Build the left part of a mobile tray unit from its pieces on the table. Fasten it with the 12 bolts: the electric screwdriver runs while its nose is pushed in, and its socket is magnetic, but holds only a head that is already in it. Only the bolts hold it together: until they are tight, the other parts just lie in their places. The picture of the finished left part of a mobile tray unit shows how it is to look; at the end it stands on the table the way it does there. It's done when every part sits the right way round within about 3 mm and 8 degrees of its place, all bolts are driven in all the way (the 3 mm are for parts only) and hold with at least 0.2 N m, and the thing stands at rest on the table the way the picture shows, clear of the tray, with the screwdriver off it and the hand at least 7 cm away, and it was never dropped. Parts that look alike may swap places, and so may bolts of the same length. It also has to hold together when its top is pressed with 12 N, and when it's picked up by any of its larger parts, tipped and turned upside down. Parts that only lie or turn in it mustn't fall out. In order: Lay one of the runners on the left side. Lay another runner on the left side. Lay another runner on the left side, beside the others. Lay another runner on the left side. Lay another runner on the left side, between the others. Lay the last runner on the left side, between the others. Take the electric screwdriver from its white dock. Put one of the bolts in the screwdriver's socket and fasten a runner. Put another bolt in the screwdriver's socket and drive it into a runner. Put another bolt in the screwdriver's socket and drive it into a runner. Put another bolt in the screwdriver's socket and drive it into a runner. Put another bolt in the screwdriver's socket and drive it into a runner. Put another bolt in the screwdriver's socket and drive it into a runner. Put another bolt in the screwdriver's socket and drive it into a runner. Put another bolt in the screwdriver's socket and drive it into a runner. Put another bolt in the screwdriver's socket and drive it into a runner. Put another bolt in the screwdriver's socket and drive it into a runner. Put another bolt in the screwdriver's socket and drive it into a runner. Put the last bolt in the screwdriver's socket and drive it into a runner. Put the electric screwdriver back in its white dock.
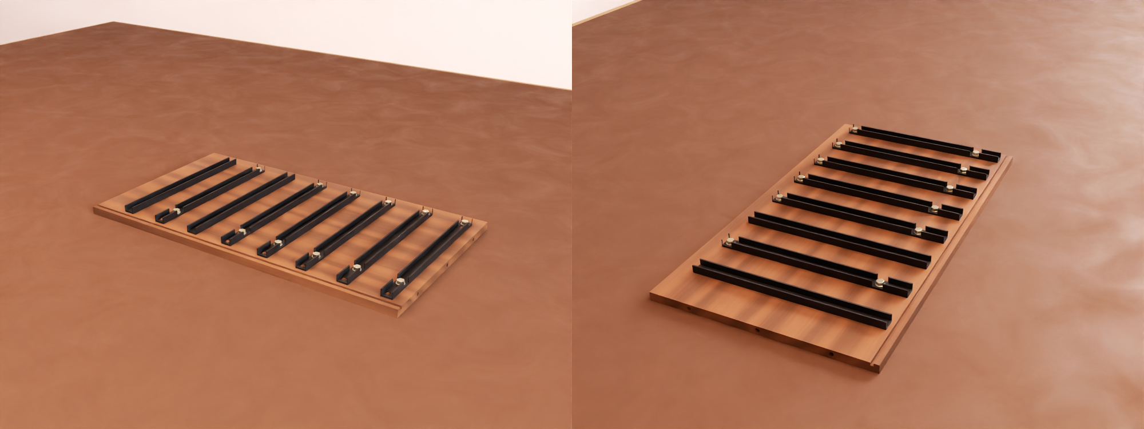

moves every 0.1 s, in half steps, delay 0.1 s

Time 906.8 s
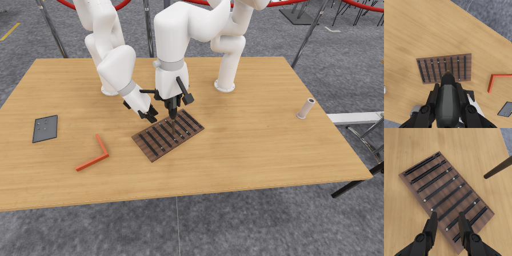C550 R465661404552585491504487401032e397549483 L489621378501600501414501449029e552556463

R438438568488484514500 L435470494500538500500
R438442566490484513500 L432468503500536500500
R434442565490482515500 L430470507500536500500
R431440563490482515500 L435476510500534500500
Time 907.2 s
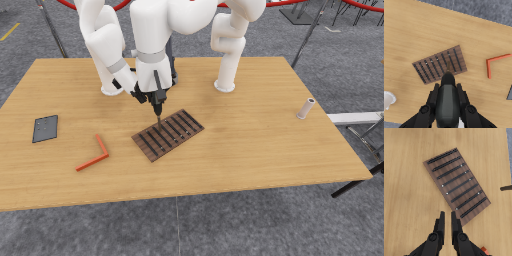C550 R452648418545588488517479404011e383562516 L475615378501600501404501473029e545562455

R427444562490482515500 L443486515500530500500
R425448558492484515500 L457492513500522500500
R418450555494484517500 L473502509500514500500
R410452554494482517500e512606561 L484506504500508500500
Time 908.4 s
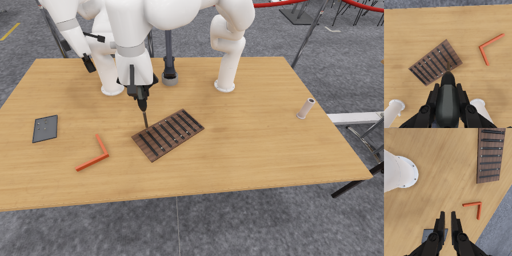C550 R395631436522596483558473423011e382605548 L464615380501600501400501492029e540566452

R408544461494482519500
R416550456494482519500
R419554448494484519500
R418556442494484519500
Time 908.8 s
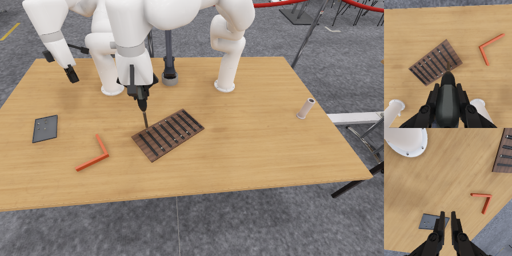C550 R377642427513597481570478432011e380596544 L464615380501600501400501492029e540566452

R420558440494482519500
R426558441494482517500
R429562436494482519500
R431560434494484519500
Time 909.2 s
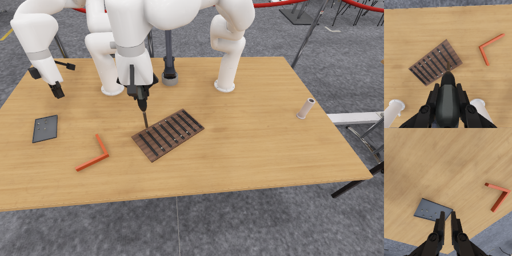C550 R361654414505598480581485443011e372579531 L464615380501600501400501492029e540566452

R435560436494484519500
R432564440494482519500
R437564448496484519500
R439560451496486517500
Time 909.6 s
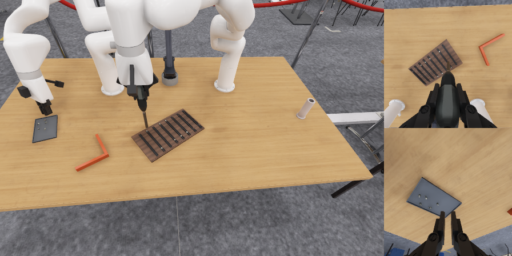C550 R348668401496597478588493454011e364565509 L464615380501600501400501492029e540566452

R452556456498488514500
R461550467497492510500
R477544477
R483534492499500504500
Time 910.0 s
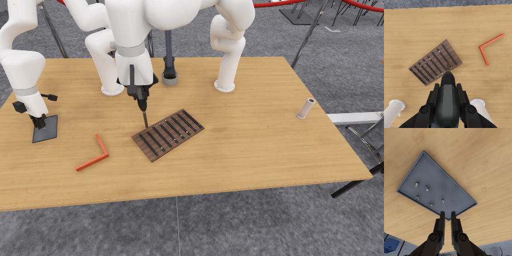C550 R341679394491597476592498460011e359562491 L464615380501600501400501492029e540566452

R492522497
R494512499
R496506501
hold
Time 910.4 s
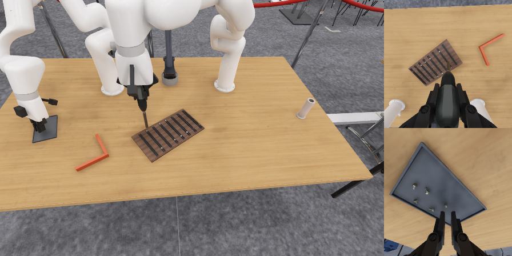C550 R340682394490597476592499460011e357562488 L464615380501600501400501492029e540566452

hold
hold
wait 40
R500502500500494500500
R498508500500484500500
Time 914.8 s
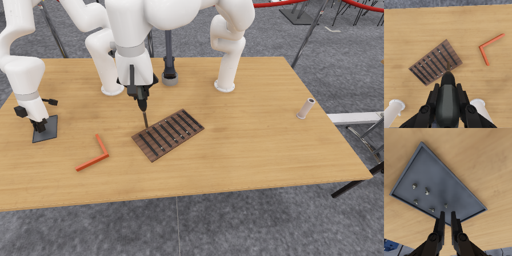C550 R340682394490597476592500460011e357562488 L464615380501600501400501492029e540566452

R496510502500484500500
R498510500500490500500
R498508500
R498506500
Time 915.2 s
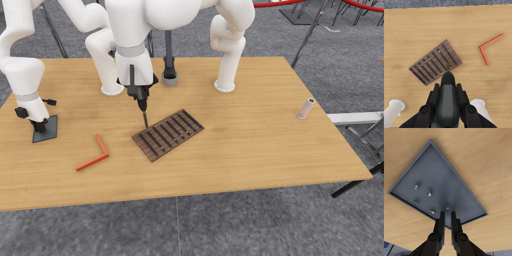C550 R339684394492597475595500469011e354565489 L464615380501600501400501492029e540566452

R500504500
R500502500
hold
R500500500500500500489
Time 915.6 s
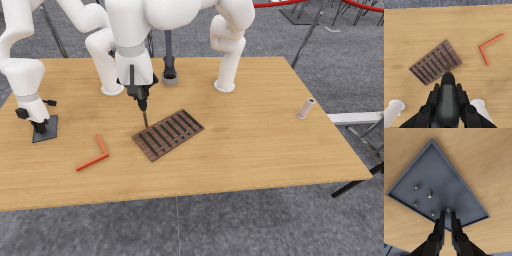C550 R339685394492597475595500469011e354565488 L464615380501600501400501492029e540566452

hold
hold
hold
hold
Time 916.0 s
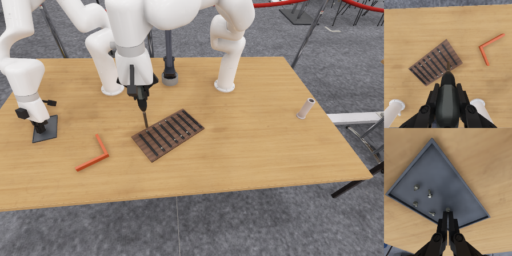C550 R339685394492597475595500469002e354565489 L464615380501600501400501492029e540566452

hold
hold
hold
R500504502
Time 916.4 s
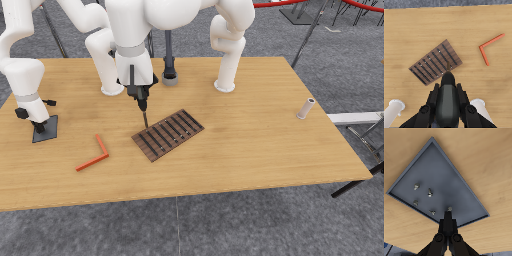C550 R339684394492597475595500469000e354565489 L464615380501600501400501492029e540566452

hold
hold
hold
hold
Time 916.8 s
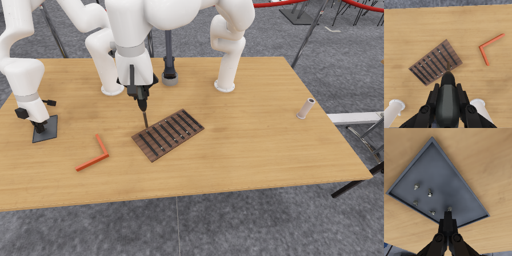C550 R339685394492597475595500469000e354565489 L464615380501600501400501492029e540566452

hold
R500504502500500500514
R500504502500500500505
hold
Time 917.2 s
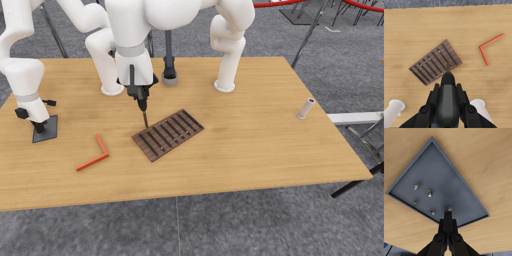C550 R339685394492597475595500469000e354565489 L464615380501600501400501492029e540566452

hold
R500500500
R498498500
R498496498
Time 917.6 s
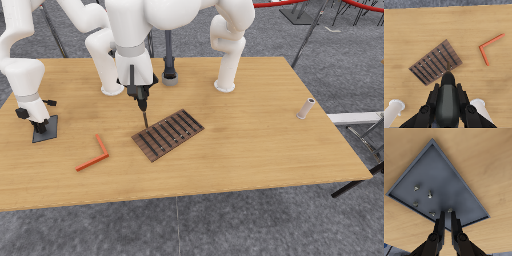C550 R339685394492597475595500469011e354565489 L464615380501600501400501492029e540566452

R498492498
R500488500
hold
R502496500
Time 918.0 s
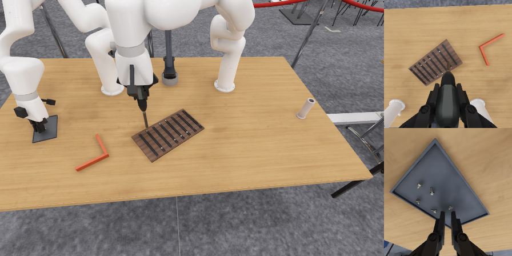C550 R339683394492597475595500469011e355564490 L464615380501600501400501492029e540566452

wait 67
R500498500500502500500
R500494500500504500500
R500492500500508500500
R500492500502512500500
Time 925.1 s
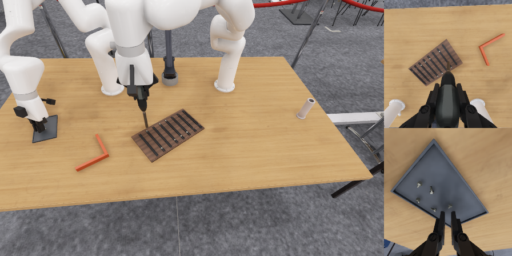C550 R339682394492597475594500467011e356563490 L464615380501600501400502492029e540566452

R498492500502520500500
R498494500500526500500
R498496502500528500500
R498498502500530500500
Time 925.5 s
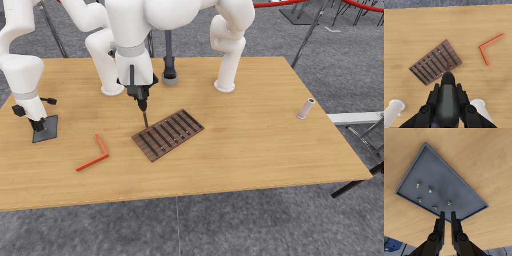C550 R339681394488597477588500453011e360560487 L464615380501600501400502492029e540566452

R496500501500528500500
R498504500500524500500
R498506500500516500500
R500506500498510500500
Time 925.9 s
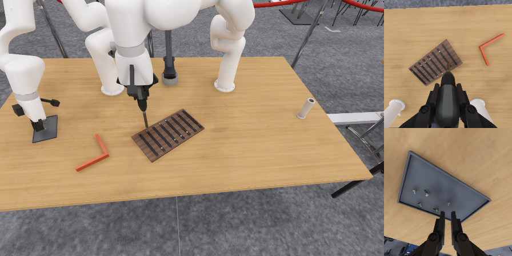C550 R338681394484597480578500437011e362558483 L464615380501600501400501492029e540566452

R499506504
R502504502
hold
hold
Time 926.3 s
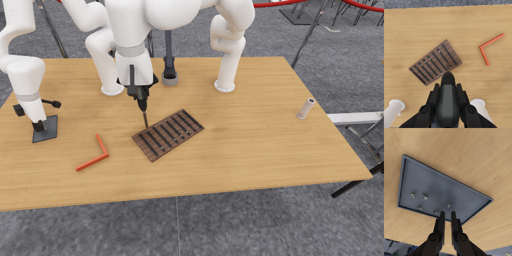C550 R338682395484597480576499435011e362558482 L464615380501600501400501492029e540566452

hold
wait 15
R500504500
R502508502
R502510502
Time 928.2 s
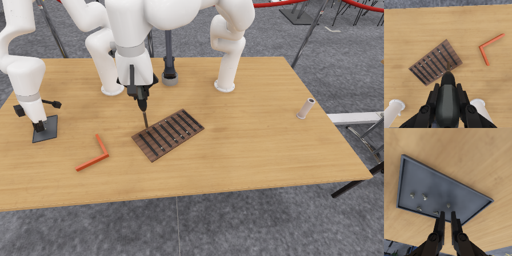C550 R338683395484597480576499435011e362558482 L464615380501600501400501492029e540566452

R502510500502500502500
R500508498
R500506498500500500500
hold
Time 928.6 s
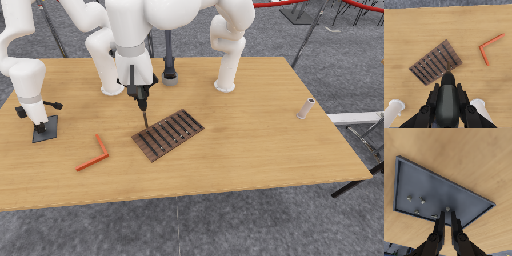C550 R338685395483597481576500435011e360559481 L464615380501600501400501492029e540566452

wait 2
R500502500
R500500500500500500495
R500500500500500500495
R500500500500500500495
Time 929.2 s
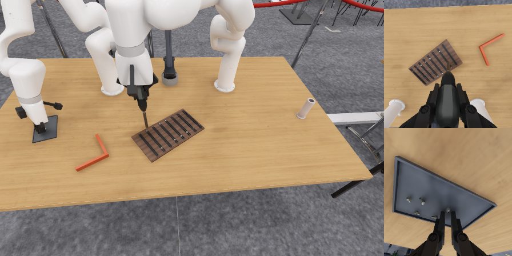C550 R338685395483597480576500435004e360559481 L464615380501600501400501492029e540566452

R500500500500500500495
hold
hold
hold
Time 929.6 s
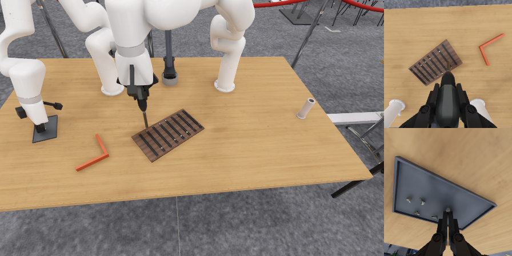C550 R338685395483597480576500435002e360559481 L464615380501600501400501492029e540566452

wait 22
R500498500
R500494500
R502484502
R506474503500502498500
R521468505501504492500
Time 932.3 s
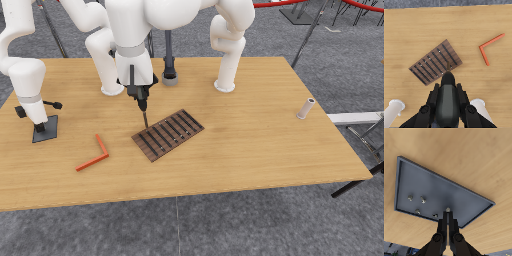C550 R339683395483597480576500435002e363558482 L464615380501600501400502492029e540566452

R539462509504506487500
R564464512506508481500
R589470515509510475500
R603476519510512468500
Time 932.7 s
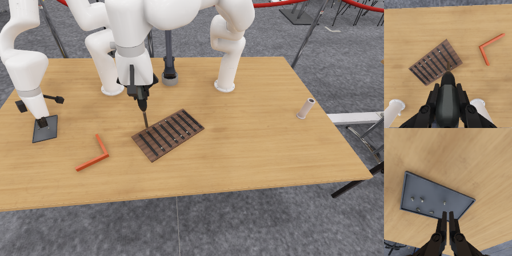C550 R349675397493598484572494431004e365558493 L464615380501600501400502492029e540566452

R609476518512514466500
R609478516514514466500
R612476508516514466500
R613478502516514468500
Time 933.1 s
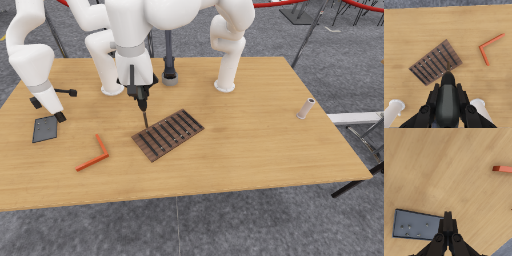C550 R371670400515599492562484423000e361563500 L464615380501600501400502492029e540566452

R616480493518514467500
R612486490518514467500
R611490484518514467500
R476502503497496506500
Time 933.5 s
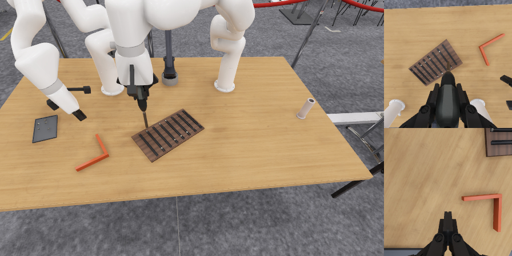C550 R395666399536593501549482415000e355564491 L464615380501600501400502492029e540566452

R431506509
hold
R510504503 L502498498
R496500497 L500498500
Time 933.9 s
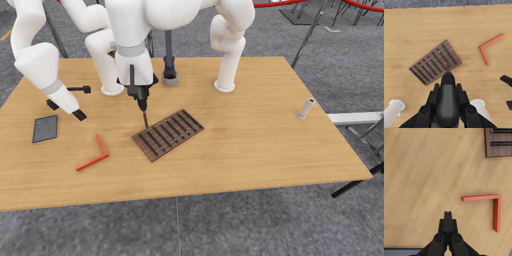C550 R390667400531595499553482417000e357564495 L464615380501600501400502492029e540566452

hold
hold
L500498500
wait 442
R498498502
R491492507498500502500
